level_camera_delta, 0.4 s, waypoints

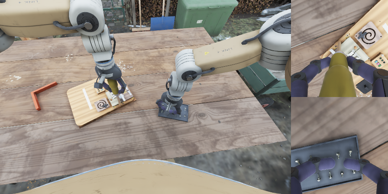R 106 558 278, -6 100 3, -89 -6 45, 12, tips 0 -15 129, 0 14 130. L -132 430 311, -1 100 -1, -98 0 19, 22, tips 0 18 145, 0 -20 146. Base. Head 0 57. Camera 575, 0 84 54, 100 0 0

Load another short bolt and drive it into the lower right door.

R500500500500500501499t500500500i500500500 L500497499500500500485t500468483i500543475 E497500
